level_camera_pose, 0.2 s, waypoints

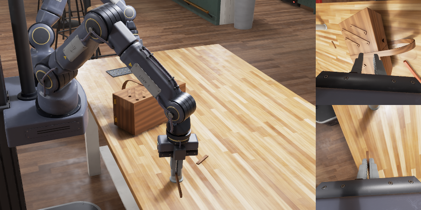R 47 753 1102, -4 99 11, 99 2 13, 5. L -100 680 1774, 16 90 -41, -30 44 84, 24. Base. Camera 1673, 0 44 90, 100 1 0
R512688526496599511599502513005 L475670694516590459470544584024 B500500500

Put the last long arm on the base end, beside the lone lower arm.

R511679535493598517600506502000 L481669682520582447472557577024
